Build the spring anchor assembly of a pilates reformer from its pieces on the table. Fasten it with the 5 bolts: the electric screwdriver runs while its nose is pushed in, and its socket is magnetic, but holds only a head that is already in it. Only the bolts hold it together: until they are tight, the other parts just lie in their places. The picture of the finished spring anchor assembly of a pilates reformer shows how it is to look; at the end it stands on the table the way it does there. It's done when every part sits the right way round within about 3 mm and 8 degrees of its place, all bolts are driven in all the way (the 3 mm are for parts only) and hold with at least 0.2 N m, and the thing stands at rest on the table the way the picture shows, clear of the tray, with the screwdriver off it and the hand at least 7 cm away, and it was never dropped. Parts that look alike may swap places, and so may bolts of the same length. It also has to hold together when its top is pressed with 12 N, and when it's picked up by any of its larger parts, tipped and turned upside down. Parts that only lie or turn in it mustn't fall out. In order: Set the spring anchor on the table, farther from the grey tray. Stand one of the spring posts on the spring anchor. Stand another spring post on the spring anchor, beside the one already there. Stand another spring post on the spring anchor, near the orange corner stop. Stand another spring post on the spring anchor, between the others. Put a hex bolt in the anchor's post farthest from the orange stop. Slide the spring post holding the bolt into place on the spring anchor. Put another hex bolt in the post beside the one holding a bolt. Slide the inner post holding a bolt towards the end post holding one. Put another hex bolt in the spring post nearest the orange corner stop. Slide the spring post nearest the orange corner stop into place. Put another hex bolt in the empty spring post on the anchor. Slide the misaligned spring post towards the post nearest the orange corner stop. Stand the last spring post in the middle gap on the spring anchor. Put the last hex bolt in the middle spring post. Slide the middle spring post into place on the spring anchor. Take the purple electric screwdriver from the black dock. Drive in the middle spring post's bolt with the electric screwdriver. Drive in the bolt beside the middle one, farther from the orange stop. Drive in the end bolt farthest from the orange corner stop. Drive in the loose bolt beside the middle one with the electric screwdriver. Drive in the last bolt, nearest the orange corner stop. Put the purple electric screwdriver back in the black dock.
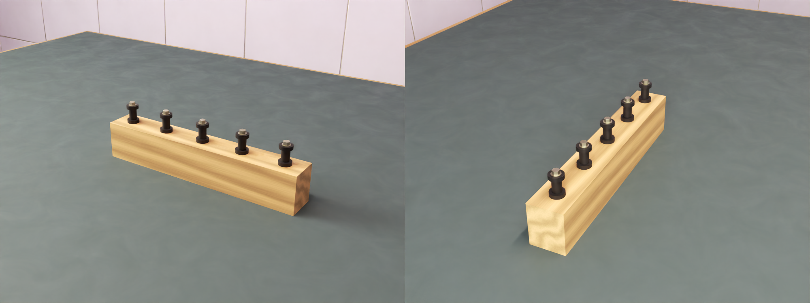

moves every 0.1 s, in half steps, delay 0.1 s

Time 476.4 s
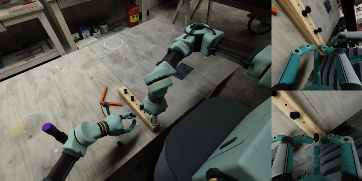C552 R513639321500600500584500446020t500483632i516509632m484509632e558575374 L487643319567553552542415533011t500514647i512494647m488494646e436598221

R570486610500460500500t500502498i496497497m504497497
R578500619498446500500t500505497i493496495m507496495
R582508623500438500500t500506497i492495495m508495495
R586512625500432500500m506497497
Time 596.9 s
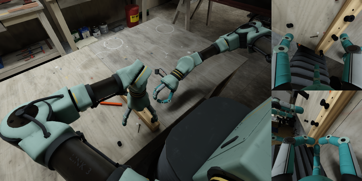C552 R517643345434553447541585533012t500486632i512507633m488507633e620583386 L496632319500600499487501599142t500579647i569460648m431460648e441567276

hold
Lt500499500
hold
hold
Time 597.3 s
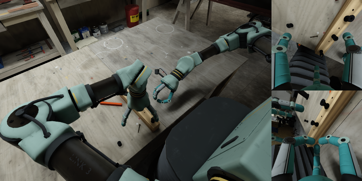C552 R517643345434553447541585533012t500486632i512507633m488507633e620583386 L496632319500600499487501599142t500582646i571459647m429459647e441567276

Lt500497500i498502500m502501500
Lt500489500i490506500m510506500
Lt500488500i490506500m510506500
Lt500489500i490505500m510506500
Lt500493500i490505500m509505500
Lt500494500i490506500m510506500
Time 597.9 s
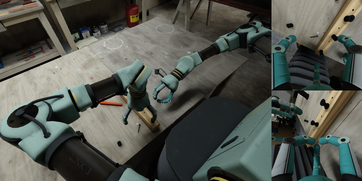C552 R517643345434553447541585533012t500486632i512507633m488507633e620583386 L496632319500600499487501599121t500569647i559466647m441466647e441567276

Lt500495500i490506500m510506500
Lt500494500i490506500m510506500
Lt500493500i490506500m510506500
Lt500492500i490506500m510506500
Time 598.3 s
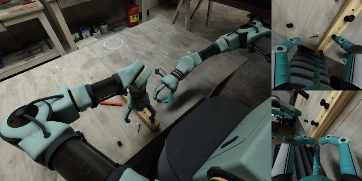C552 R517643345434553447541585533012t500486632i512507633m488507633e620583386 L496632319500600499487501599095t500560647i546474647m454474647e441567276

Lt500491500i490506497m510506497
Lt500491500i490506492m510506492
Lt500491500i490506489m510506489
Lt500491499i490506489m510506489
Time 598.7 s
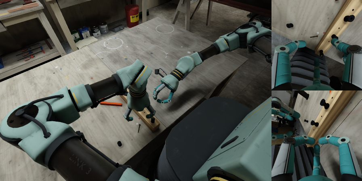C552 R517643345434553447541585533012t500486632i512507633m488507633e620583386 L496632319500600499487501599070t500551647i534480642m466480642e441567276

Lt500488493i490505493m510505493
Lt500488489i491505496m509505496
Lt500488488i492505499m508505499
Lt500489491i489507499m511507499
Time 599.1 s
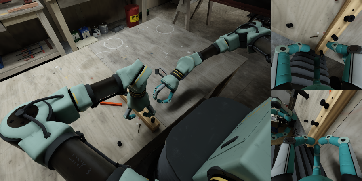C552 R517643345434553447541585533012t500486632i512507633m488507633e620583386 L496632319500600499487501599044t500536639i523487633m477487633e441567276

Lt500491496i495503500m506504500
Lt500493499i495503500m505503500
Lt500495500i497502500m503502500
Lt500496500
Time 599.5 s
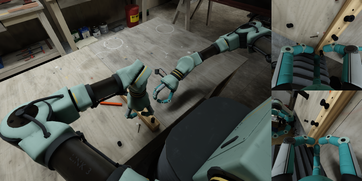C552 R517643345434553447541585533012t500486632i512507633m488507633e620583386 L496632319500600499487501599025t500525633i515491633m485492633e441567276

Lt500493500
Lm501500500
Lt500495500
Lt500499499i499500499m502500499
